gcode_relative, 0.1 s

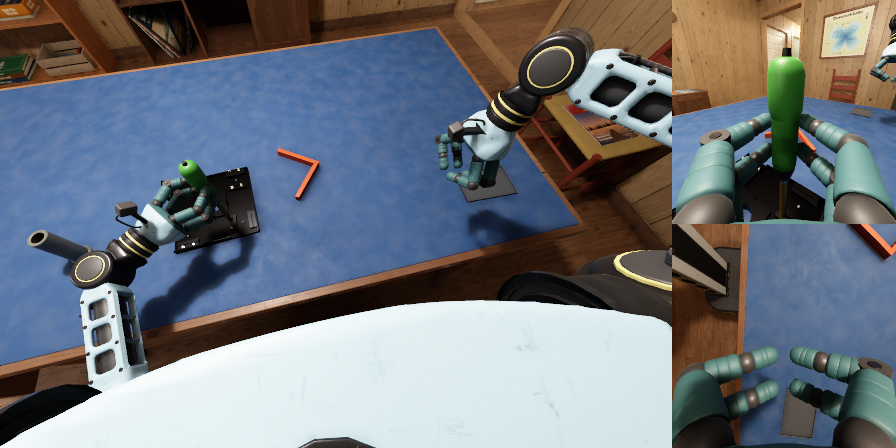R 366 -303 951, -2 26 -97, 99 11 0, 9, tips 19 -13 109, 19 13 109, -19 13 109, -19 -13 109. L 465 186 922, 63 -78 2, -78 -63 0, 22, tips 19 20 130, 19 -18 130, -19 -18 130, -19 20 131. Base. Camera 111 -15 1369, 43 -10 -90, -22 -97 0

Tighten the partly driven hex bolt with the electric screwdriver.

T1 G91 G1 X0.0 Y0.0 Z0.0 A0.0 B0.0 C0.0 S9.1
T2 G91 G1 X0.5 Y0.1 Z5.6 A0.0 B0.0 C0.0 S7.0
